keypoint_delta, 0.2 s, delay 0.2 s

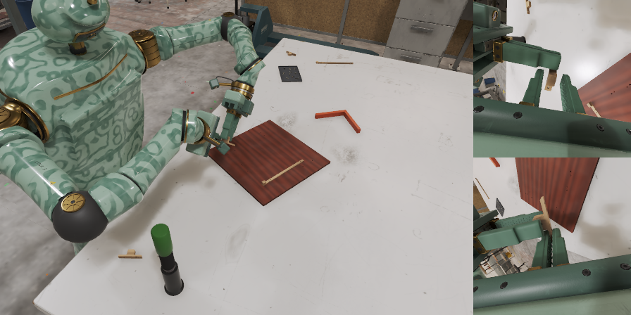R -56 612 744, 31 71 63, -31 71 -64, 4. L -26 604 749, -31 71 -63, 31 71 64, 27. Base. Camera 792, 0 68 74, 100 0 0

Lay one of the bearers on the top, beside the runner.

R500500500499504497501498503 L501500500490481482506519516
